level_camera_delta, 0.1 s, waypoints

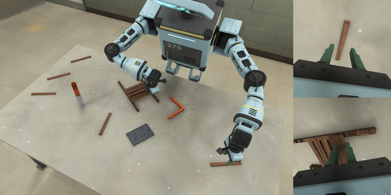R 19 1075 955, -14 96 24, 48 28 -83, 20. L 423 1034 460, 0 100 0, -8 0 100, 46. Base. Camera 1118, 0 76 65, 100 0 0

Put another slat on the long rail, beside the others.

R500505500501500500480 L500498499500500500500 B500500500
